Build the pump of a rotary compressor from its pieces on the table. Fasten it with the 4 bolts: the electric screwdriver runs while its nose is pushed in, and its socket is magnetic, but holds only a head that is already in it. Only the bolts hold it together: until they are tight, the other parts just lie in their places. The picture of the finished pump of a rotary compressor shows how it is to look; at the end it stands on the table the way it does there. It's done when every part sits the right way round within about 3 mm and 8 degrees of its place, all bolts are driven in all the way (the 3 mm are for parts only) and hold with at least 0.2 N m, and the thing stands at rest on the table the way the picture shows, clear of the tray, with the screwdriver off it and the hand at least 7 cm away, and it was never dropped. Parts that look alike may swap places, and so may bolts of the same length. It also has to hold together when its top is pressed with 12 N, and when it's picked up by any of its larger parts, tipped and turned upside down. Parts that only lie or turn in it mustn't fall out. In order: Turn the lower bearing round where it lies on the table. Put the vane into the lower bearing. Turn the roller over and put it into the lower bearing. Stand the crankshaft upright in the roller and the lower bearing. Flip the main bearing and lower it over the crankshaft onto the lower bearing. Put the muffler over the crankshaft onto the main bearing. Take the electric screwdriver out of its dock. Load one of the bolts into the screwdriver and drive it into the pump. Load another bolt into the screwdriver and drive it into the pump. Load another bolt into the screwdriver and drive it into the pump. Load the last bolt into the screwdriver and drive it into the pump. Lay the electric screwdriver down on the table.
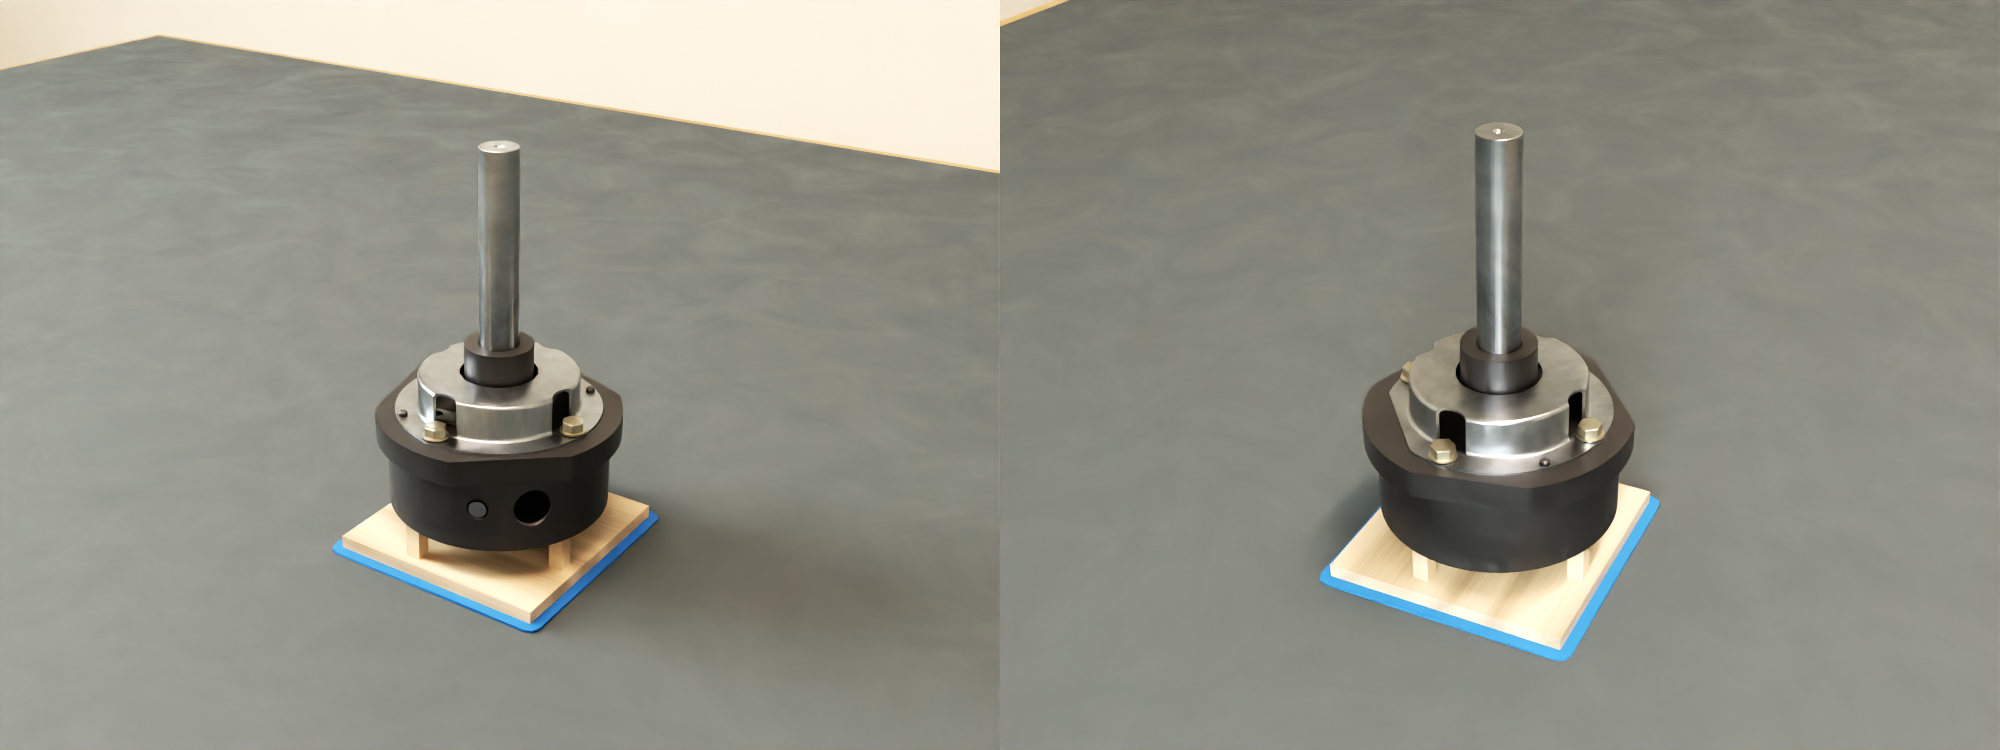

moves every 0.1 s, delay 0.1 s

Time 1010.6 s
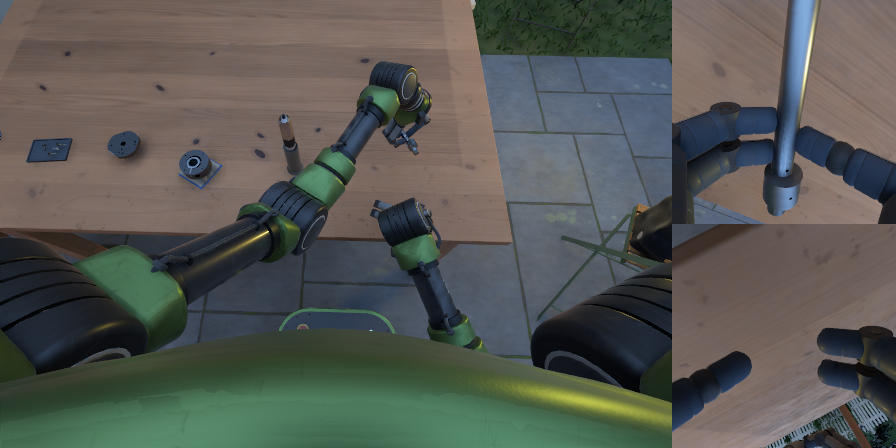C569 R534687330479581554409464519040t500471629i512528630m488528631e563650225 L544676381501600499589499546008t500514628i512489630m488488630e479628302

L499443500
L499440499
L498443498
L498450498
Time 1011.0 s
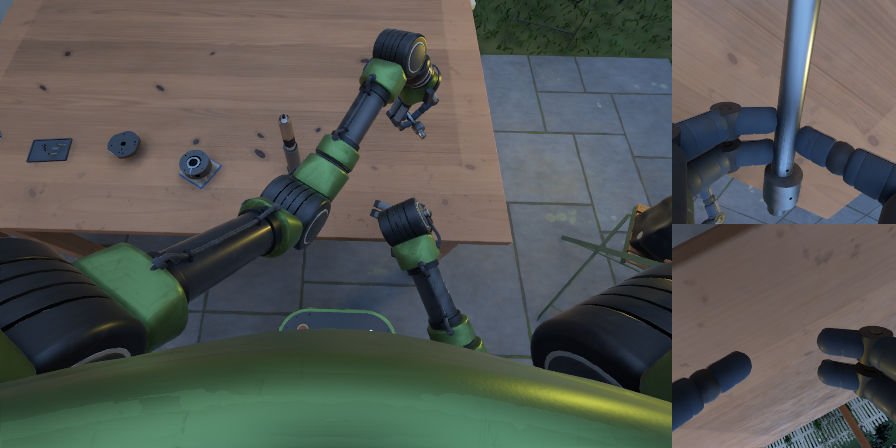C569 R534687330478581554409464519040t500471629i512528630m488528631e563650225 L544658381502600499589499546008t500514628i512489630m488489630e481625305

L498460498
L499471498
L499481498
hold
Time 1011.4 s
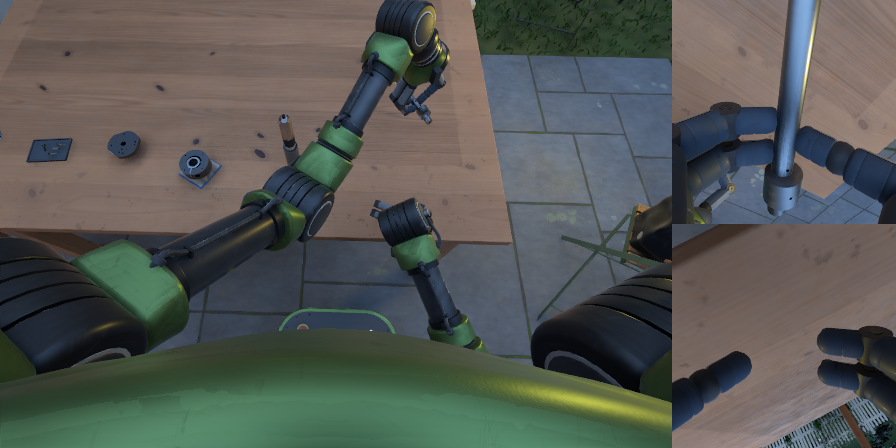C569 R534687330479581554409464519040t500471629i512528630m488528631e563650225 L544647381501600499589499546008t500514628i512489630m488489630e482622307

L499495499
hold
L499498499
hold
hold
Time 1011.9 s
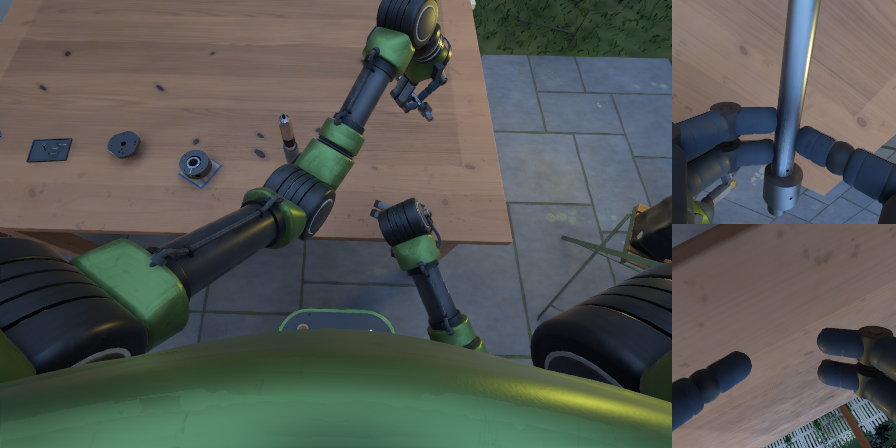C569 R534687330479581554409464519040t500471629i512528630m488528631e563650225 L544646381501600499589500546008t500514628i512489630m488489630e482622307

B500505500
B500517500
B500531500
B500543500
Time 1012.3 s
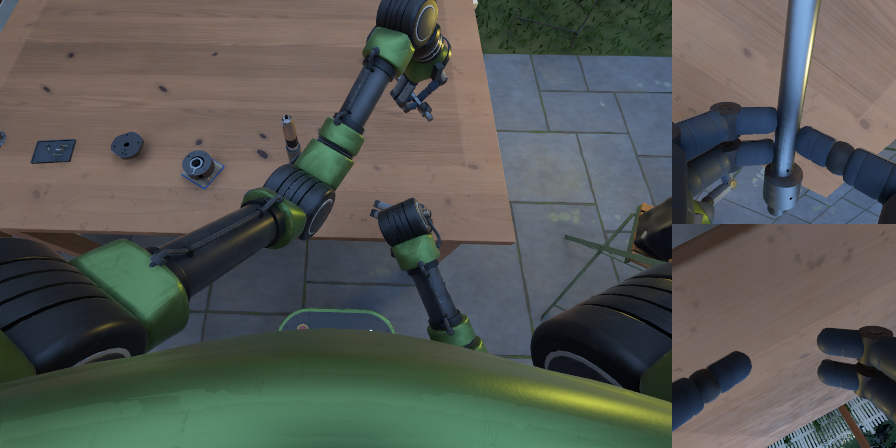C569 R531687330478581554409463519040t500471629i512528630m488528631e561650226 L542646381501600499589500546008t500514628i512489630m488489630e480622307

B499552500
B499559500
B500561500
B500559499
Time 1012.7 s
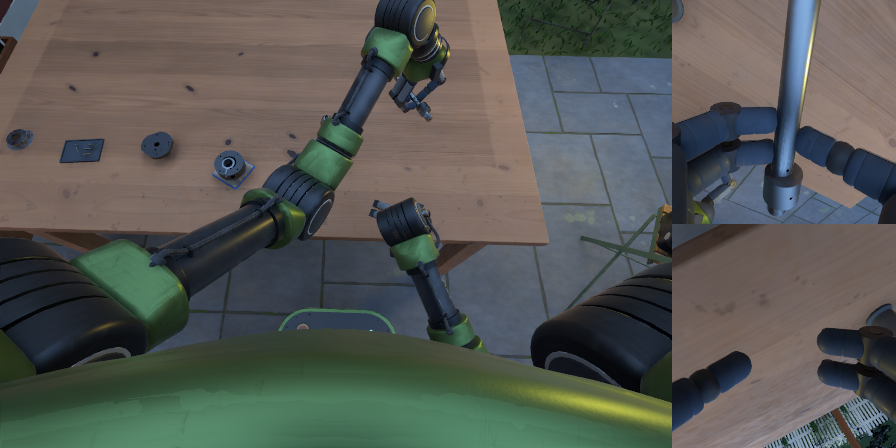C569 R527687329479581554409464519040t500471629i512528630m488528631e556650225 L537646380501600499589499545008t500514628i512489630m488489630e476622307

B500555499
B500547500
B500537500
B500524500
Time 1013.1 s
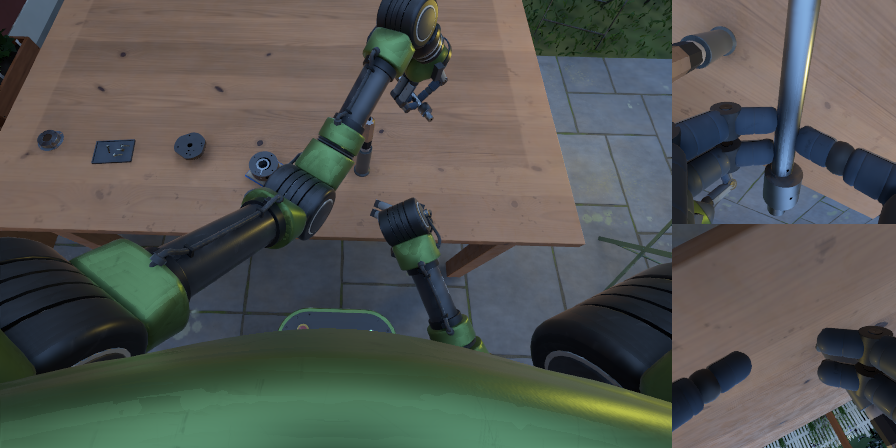C569 R527690327479582554409464519040t500471629i512528630m488528631e557653222 L538649378502600499589499546008t500514628i512489630m488489630e477625304

B500511500
hold
hold
Li500510494
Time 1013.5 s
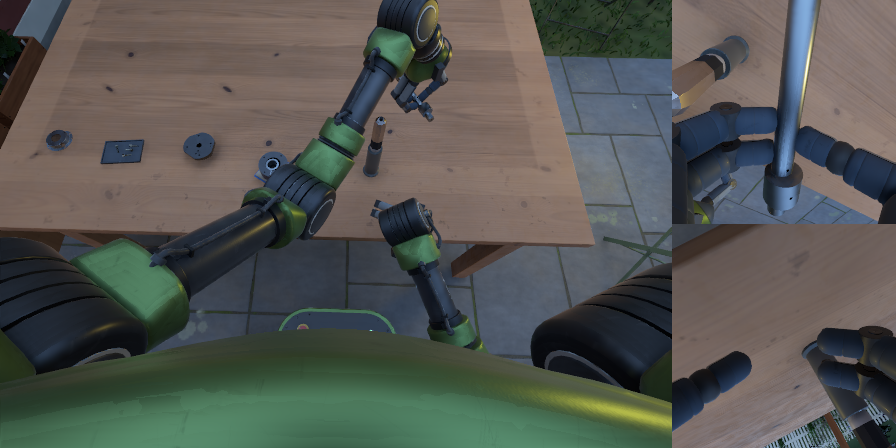C568 R538688333478582554409464518040t500471629i512528630m488528631e569651228 L547647384501600499588499547008t500514628i512489630m488489630e487623309

hold
hold
hold
hold
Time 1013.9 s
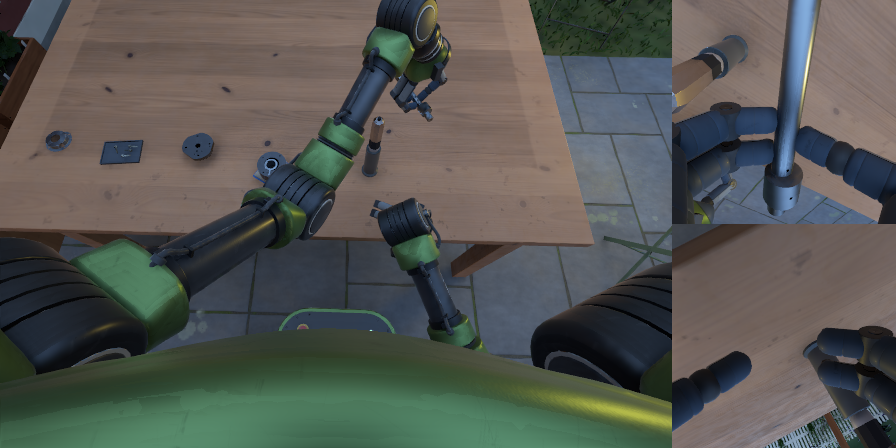C568 R536688333478582554408464517040t500471629i512528630m488528631e567651229 L546647384501600499588499547008t500514628i512489630m488489630e485623309

hold
hold
hold
hold
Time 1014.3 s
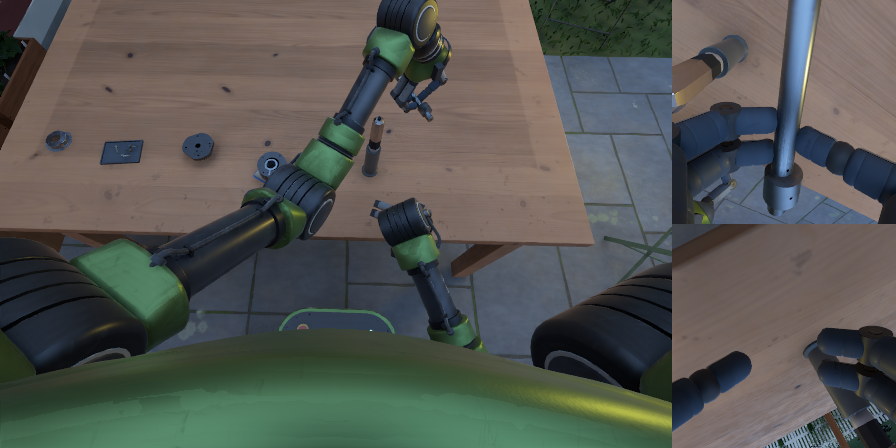C568 R536688333478581554409464517040t500471629i512528630m488528631e567651228 L546647384501600499588500547008t500514628i512489630m488489630e485623309

hold
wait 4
Lm500510495
hold
hold
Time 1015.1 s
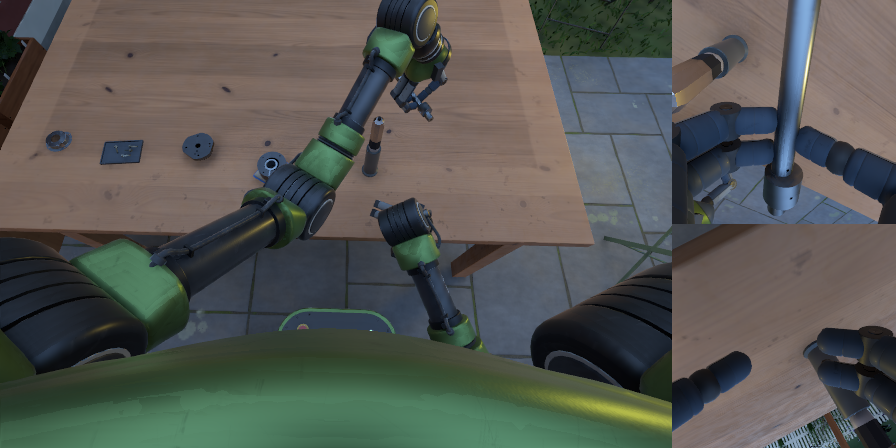C568 R536688333478581554409464517040t500471629i512528630m488528631e567651228 L546647384501600499588500547008t500514628i512489630m488489630e486623309

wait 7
L497499501501501500500
L494499504503502499500
L488501510506504499500
L481502516510506498500
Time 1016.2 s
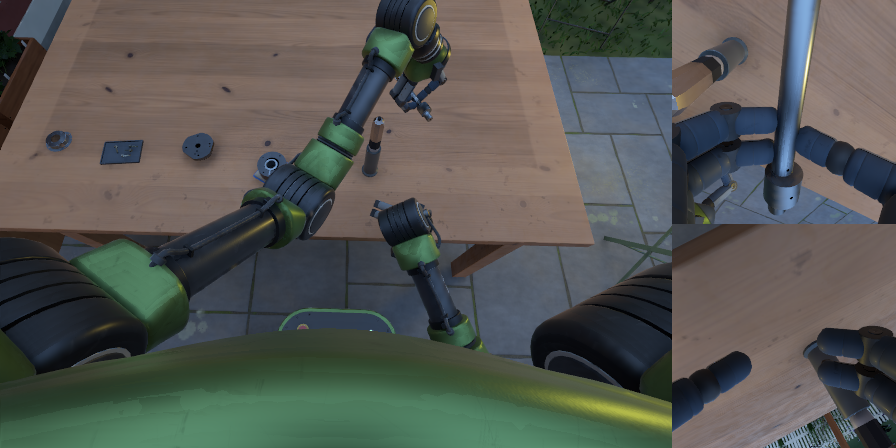C568 R536688333478581554409464517040t500471629i512528630m488528631e567651228 L545647385502600500589498546008t500514628i512489630m488489630e484624309

L471505522515509498500
L462507527519511497500
L453511526522513496500
L447513523524515496500
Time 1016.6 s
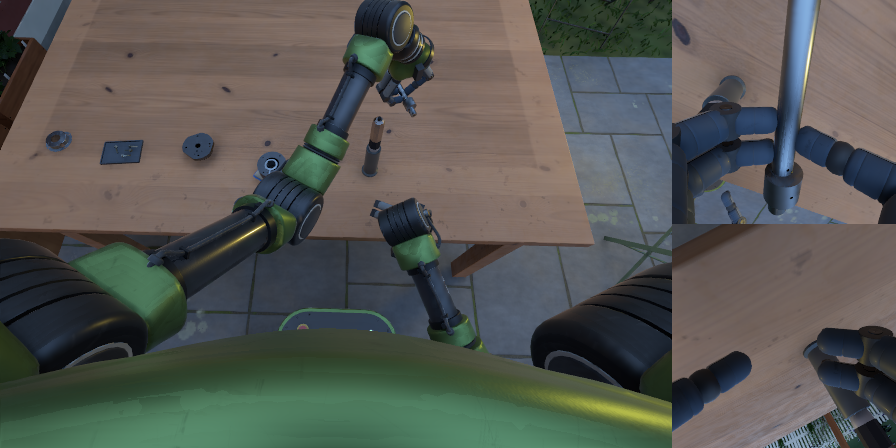C568 R536688333478581553409464517040t500471629i512528630m488528631e567651228 L537649391504599514592491537008t500514628i512489630m488489630e479628307

L442515515526515496500
L439517507527515497500
L437518498527515497500
L437519491526515497500
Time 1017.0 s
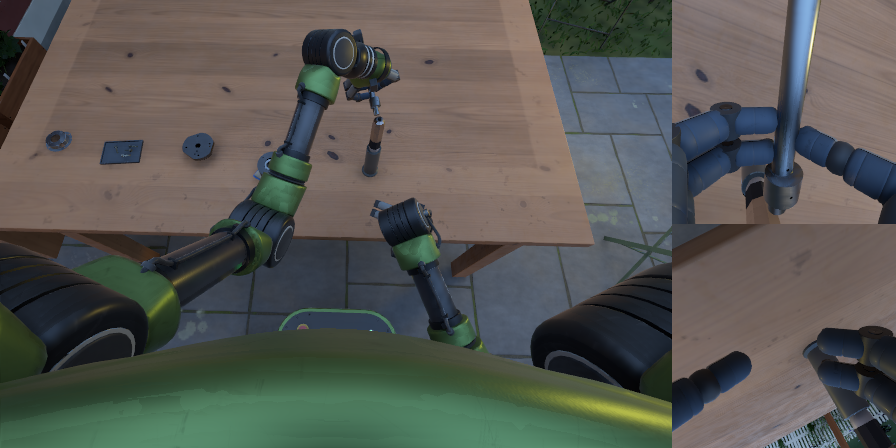C568 R537688333478582553409464517040t500471629i512528630m488528631e568651228 L519654398513590541596479516008t500514628i512489630m488489630e466639298

L437519485526514497500
L439519480525514498500
L440519477525513498500
L440519475526513498500
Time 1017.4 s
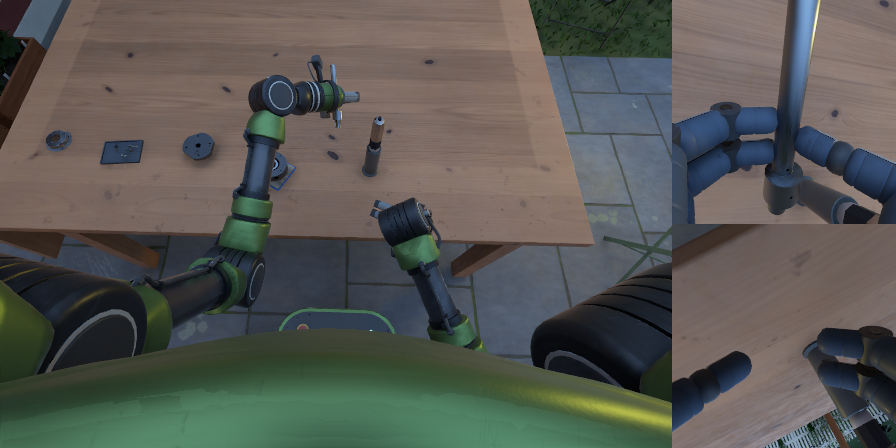C568 R537688333478582553409464517040t500471629i512528630m488528631e568651229 L496661393526572565596475489008t500514628i512489630m488489630e451650275

L441520473526512498500
L442521472527512498500
L445521472528512498500
L449520472528511498500
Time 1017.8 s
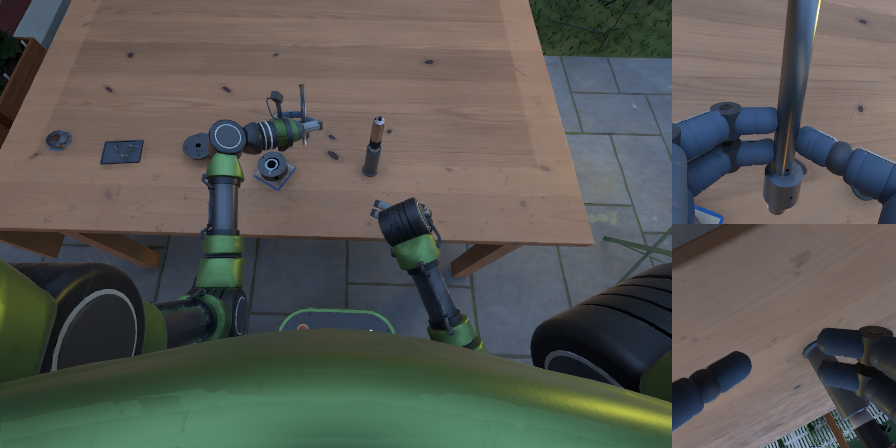C568 R537688333478582553408464517040t500471629i512528630m488528631e568651229 L479667386536552577593478471008t500514628i512489630m488489630e447653263

L456517475527510497500
L464514477524508497500
L473510482519506498500
L481506487514504498500
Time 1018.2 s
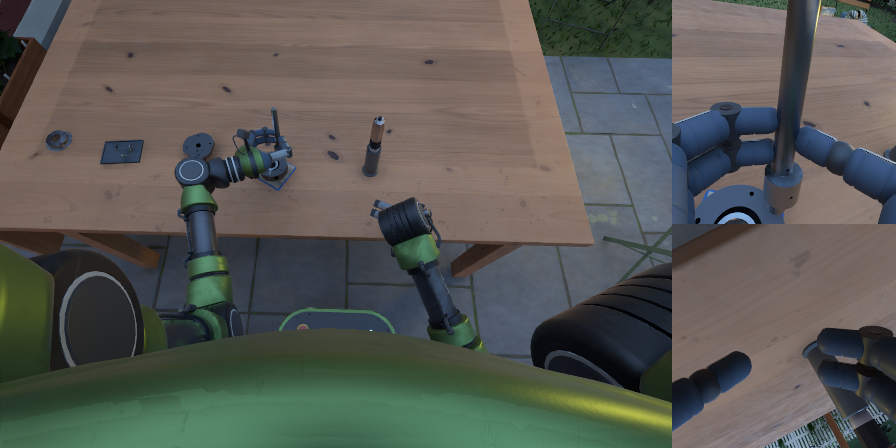C568 R537688333478582553408464517040t500471629i512528630m488528631e568651229 L462674377548522585588488454008t500514628i512489630m488489630e446653256

L489502492508502499500
hold
Li500509495
hold
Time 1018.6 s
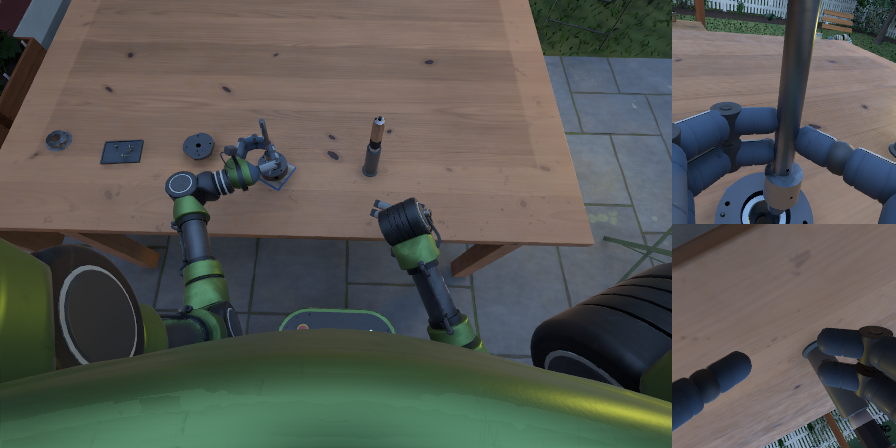C568 R537688333478582554408464517040t500471629i512528630m488528631e568651229 L458675374550513585586492450008t500514628i512489630m488489630e446653256

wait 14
Lm500510494
hold
hold
hold
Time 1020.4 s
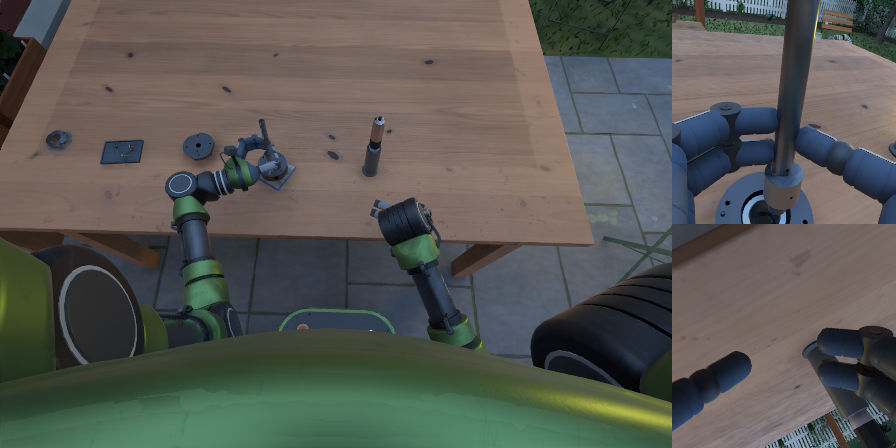C568 R537688333478582554408464517040t500471629i512528630m488528631e568651229 L458675374550514585586492450008t500514628i512489630m488489630e446653256

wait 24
Lt500489494
hold
hold
hold
hold
hold
hold
hold
hold
hold
hold
hold
hold
hold
hold
hold
hold
hold
hold
hold
hold
hold
hold
L500500500
L499502500500499500500
L499503500500498500500
L499505500500497500500
L498505500500497500500
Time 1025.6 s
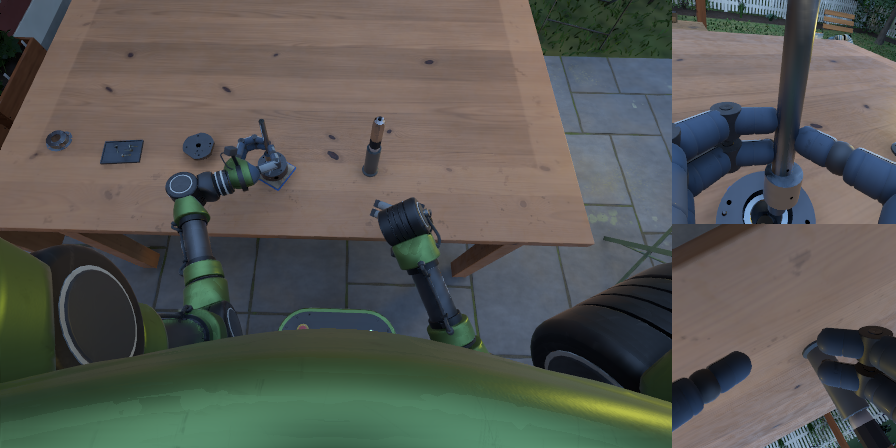C568 R537688333478582554408464517040t500471629i512528630m488528631e568651229 L458676374549514586587492452008t500514628i512489630m488489630e446653256

L498506500500497500500
L498506500501497500500
L498506500501497501500
L498506500500497501500
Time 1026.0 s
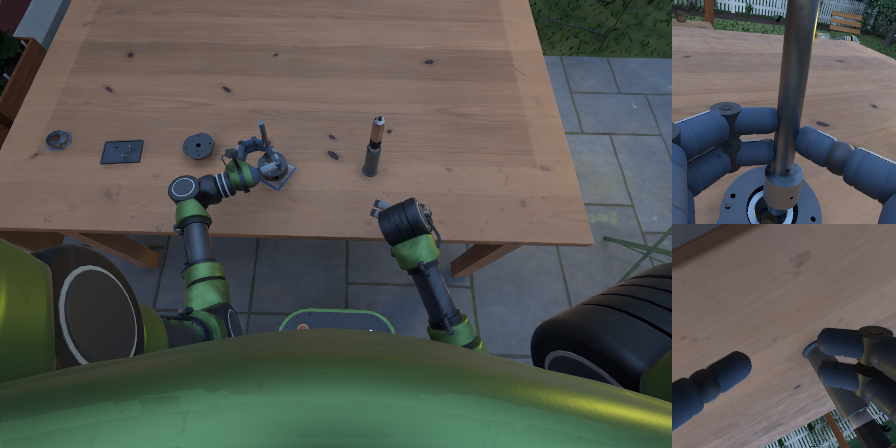C568 R537688333478582554408464517040t500471629i512528630m488528631e568651229 L457678375546513588589492455008t500514628i512489630m488489630e446653256

L499506499
L500506499500499500500
L500506499
L500506499
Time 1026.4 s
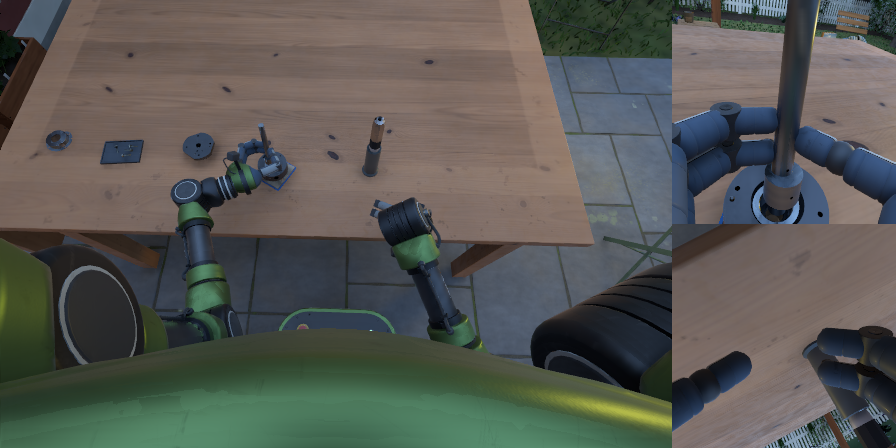C568 R537688333478582554408464517040t500471629i512528630m488528631e568651229 L457680375544513589590492457008t500514628i512489630m488489630e447653255

L500506499
L500506499
L500506499
L500504499
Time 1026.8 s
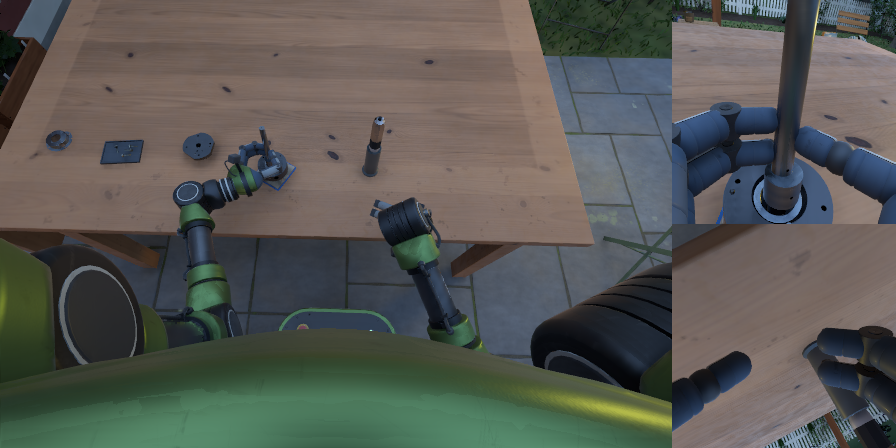C568 R537688333478582554408464517040t500471629i512528630m488528631e568651229 L457683375544513589590492457008t500514628i512489630m488489630e446653256

L500502499
hold
hold
hold
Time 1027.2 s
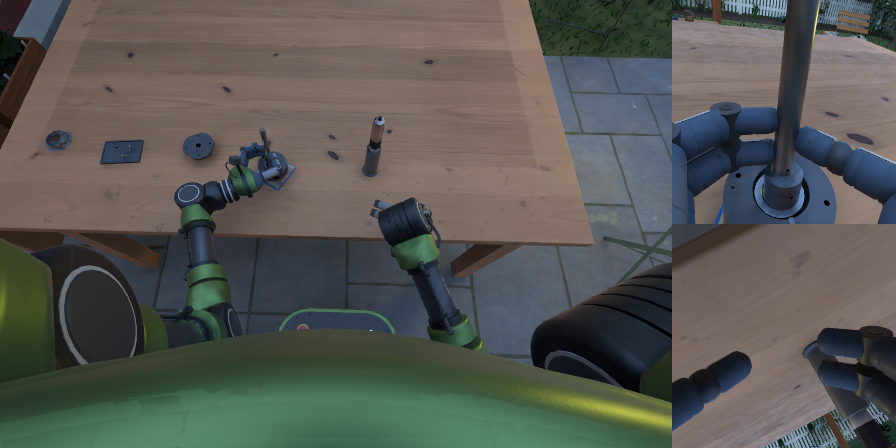C568 R537688333478582554408464517040t500471629i512528630m488528631e568651229 L457684375544513589590492457008t500514628i512489630m488489630e446653256

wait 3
L500499499500499500500
L500500499i500509496
hold
L500500500
Li500509495
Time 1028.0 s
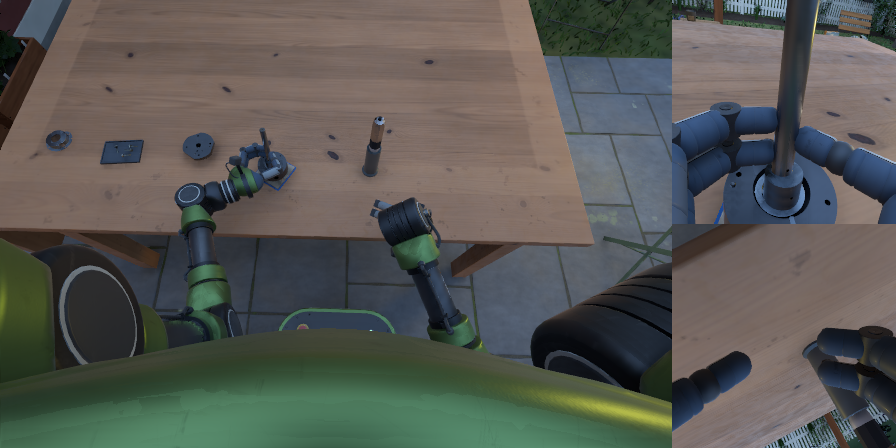C568 R537688333478582554408464517040t500471629i512528630m488528631e568651229 L456684375543513589590492457008t500514628i512489630m488489630e446653256

L500499501
L501499501
L501499501
hold
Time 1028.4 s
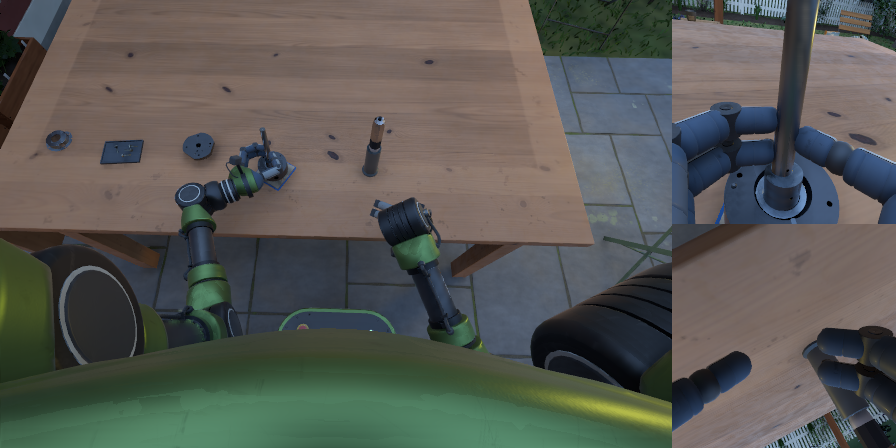C568 R537688333478582554408464517040t500471629i512528630m488528631e568651229 L456684376543513589590492458008t500514628i512489630m488489630e446653256

L500499501
hold
L500500500502500500500
L500500498503500500500
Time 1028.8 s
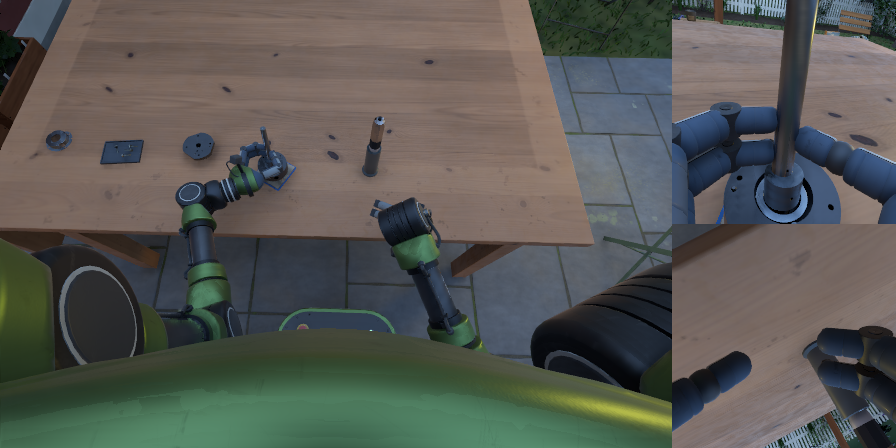C568 R537688333478582554408464517040t500471629i512528630m488528631e568651229 L457684376543513589590492457008t500514628i512489630m488489630e446653257

L500500497504500500500m500509495
L501499496505500500500
L501498496506500500500
L501498495506500500500
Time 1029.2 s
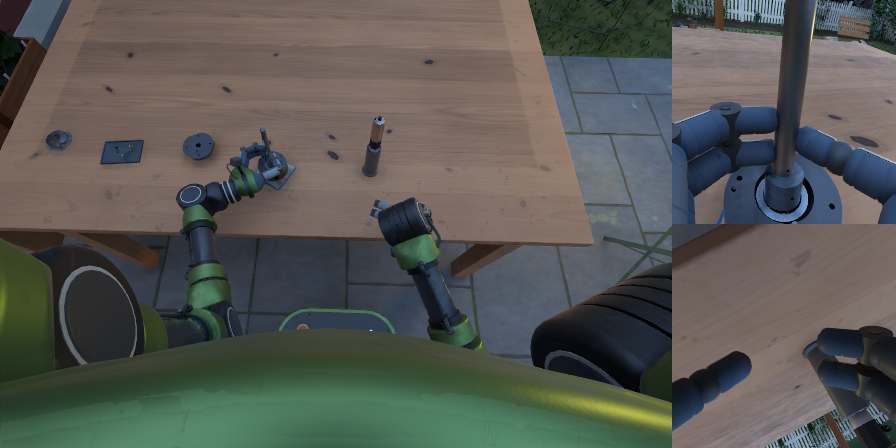C568 R537688333478582554408464517040t500471629i512528630m488528631e568651229 L457685376543509590590494457008t500514628i512489630m488489630e446653257

L501499496505500500500
L501500496504500500500
L501499497503500500500
L501499497502500500500
